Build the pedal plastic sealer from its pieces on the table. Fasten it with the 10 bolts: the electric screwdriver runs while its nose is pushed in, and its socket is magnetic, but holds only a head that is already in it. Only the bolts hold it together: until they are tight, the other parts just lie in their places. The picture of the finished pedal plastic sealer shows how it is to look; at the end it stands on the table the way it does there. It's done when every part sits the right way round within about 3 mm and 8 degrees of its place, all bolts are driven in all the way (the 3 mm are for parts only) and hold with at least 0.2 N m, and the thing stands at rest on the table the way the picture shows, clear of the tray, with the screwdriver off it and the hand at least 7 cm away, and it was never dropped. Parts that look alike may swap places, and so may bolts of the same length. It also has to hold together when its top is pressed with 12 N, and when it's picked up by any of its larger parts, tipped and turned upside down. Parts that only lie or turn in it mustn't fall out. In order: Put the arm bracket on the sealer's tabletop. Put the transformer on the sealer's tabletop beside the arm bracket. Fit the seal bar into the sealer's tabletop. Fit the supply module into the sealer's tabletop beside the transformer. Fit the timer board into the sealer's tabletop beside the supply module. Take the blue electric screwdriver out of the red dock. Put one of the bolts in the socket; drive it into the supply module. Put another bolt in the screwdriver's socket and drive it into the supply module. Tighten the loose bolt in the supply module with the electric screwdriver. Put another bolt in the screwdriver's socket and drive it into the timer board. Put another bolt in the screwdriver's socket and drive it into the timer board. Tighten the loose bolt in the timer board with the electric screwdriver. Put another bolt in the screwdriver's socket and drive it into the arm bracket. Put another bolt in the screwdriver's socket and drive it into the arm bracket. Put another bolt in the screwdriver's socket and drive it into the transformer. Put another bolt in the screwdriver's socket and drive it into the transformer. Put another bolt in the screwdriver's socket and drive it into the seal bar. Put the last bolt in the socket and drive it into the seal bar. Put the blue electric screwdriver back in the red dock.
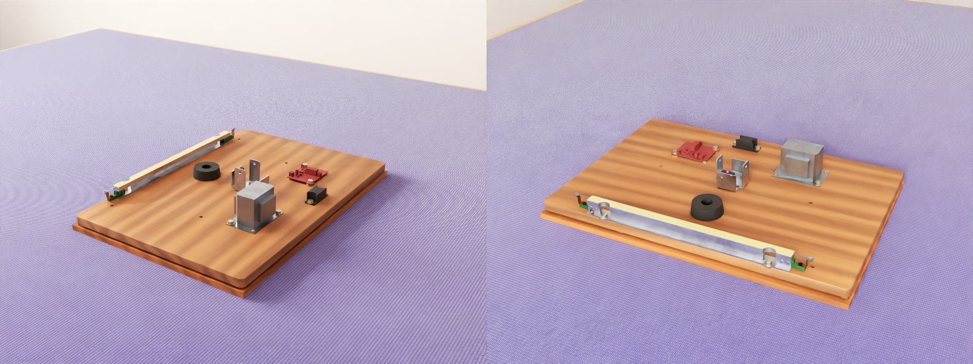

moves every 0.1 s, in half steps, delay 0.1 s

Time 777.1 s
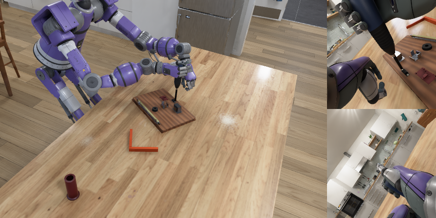C538 R545675576590492542542498409000t565595580i521544581m505541579r489538577e424697555 L546718584500600500457500590002t518465607i518441608m506457574r490460566e482682652

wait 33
R500500500
R501502502
hold
R501502502
R501500502
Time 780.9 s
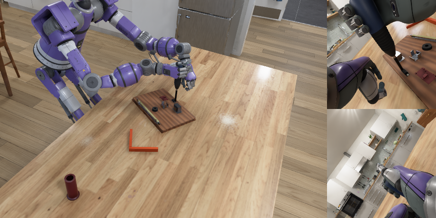C538 R545676576591492542542498409000t565595580i521544581m505541579r489538577e424698555 L546718584500600500457500590002t518465607i518441608m506457574r490460566e482682652

R499500503
hold
R496498500
R496498497
R500500496
